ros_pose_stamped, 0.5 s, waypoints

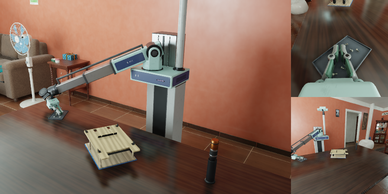R 598 -394 20, 20 92 -34, 98 -22 0, 6. Base. Camera 1731 1055 792, -78 -52 -35, -56 83 3
pose: {position: {x: 0.5983, y: -0.3936, z: 0.0198}, orientation: {x: -0.638, y: -0.511, z: -0.448, w: 0.361}}
gripper: {position: 0.0059}
base: {forward: 0.0000, left: 0.0000, turn_left: 0.000}

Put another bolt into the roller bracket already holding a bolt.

pose: {position: {x: 0.6595, y: -0.2391, z: 0.0877}, orientation: {x: -0.648, y: -0.661, z: -0.325, w: 0.194}}
gripper: {position: 0.0004}
base: {forward: 0.0000, left: 0.0002, turn_left: 0.000}
